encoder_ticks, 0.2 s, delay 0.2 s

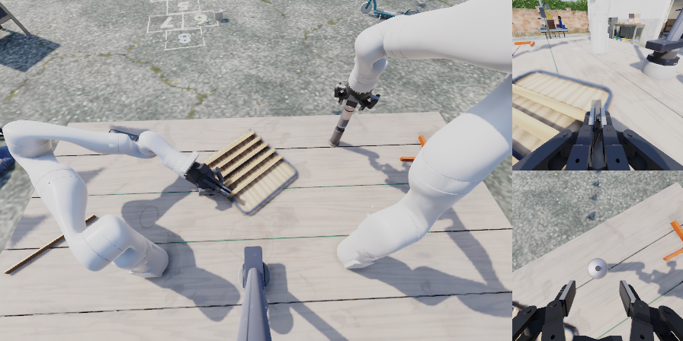R joints 19 10 16 112 17 38 134, 512 -362 253, 36 -21 -91, -51 -86 0, 63. L joints -45 90 -62 117 18 39 103, 293 101 52, -43 -83 -37, -89 46 0, 6. Camera -92 -3 811, 52 -2 -85, -4 -100 0
2267,2165,2234,3323,2246,2486,3573,63,1535,3071,1347,3381,2249,2491,3225,6

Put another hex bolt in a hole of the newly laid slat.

2267,2165,2234,3323,2246,2486,3573,63,1536,3077,1352,3379,2253,2488,3228,3
